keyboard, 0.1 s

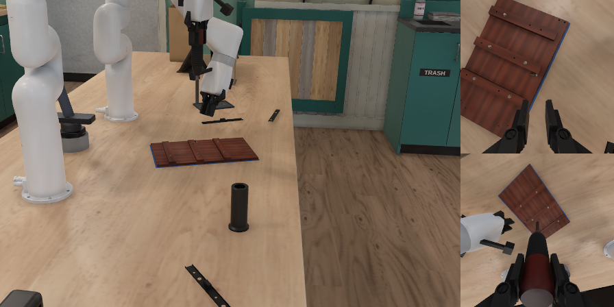R -90 229 1503, -1 100 2, -43 1 -90, 34. L -62 481 1625, -28 90 -32, -63 8 78, 22. Camera 593, 1 37 93, 100 -2 0

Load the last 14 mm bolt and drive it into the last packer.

R> a2 r1 s20 e2 x34 L> a7 f3 s10 i4 e2 l6
